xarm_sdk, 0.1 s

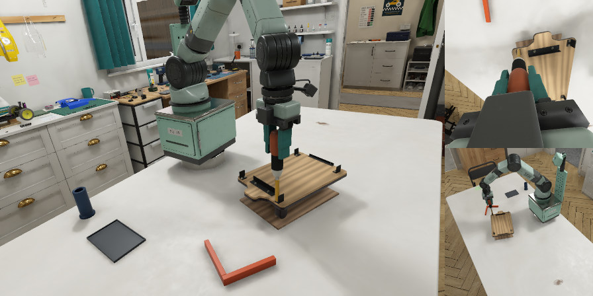R 457 -226 236, 0 0 -100, -94 35 0, 34. Camera 717 -763 517, -57 71 -41, 80 59 -8
arm.set_servo_cartesian([456.8, -225.5, 236.1, 179.9, 0.2, -110.2])
arm.set_gripper_position(307)

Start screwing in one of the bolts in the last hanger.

arm.set_servo_cartesian([456.6, -225.4, 231.2, 180.0, 0.0, -110.2])
arm.set_gripper_position(217)
